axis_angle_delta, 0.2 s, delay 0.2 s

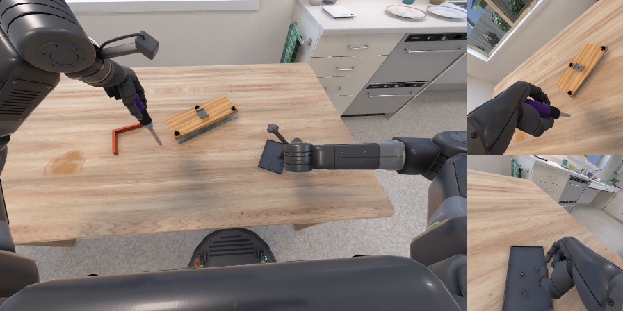R 434 -222 35, 25 18 -95, 61 -79 2, 1, tips 18 35 106, 18 60 107, 6 43 74, -10 40 66, -22 39 60. L 435 217 277, -8 5 -100, -98 -19 7, 23, tips 16 -28 124, 23 -66 125, 7 -66 124, -10 -43 56, -22 -42 51. Base. Head -3 53. Camera 108 -4 557, 53 -4 -85, -6 -100 1

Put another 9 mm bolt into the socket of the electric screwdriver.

right position: 0.0 0.0 0.0; gripper: 0.2; thumb: 0.0 0.0 0.0; index: 0.0 0.0 0.0; middle: 0.0 0.0 0.0; ring: 0.0 0.0 0.0; little: 0.0 0.0 0.0
left position: 0.0 0.0 0.1; gripper: 0.8; thumb: 0.2 -2.2 -0.8; index: -0.2 0.9 -0.3; middle: -0.1 1.1 -0.4; ring: 0.0 0.0 0.0; little: 0.0 0.0 0.0
base: 0.0 0.0 0.0
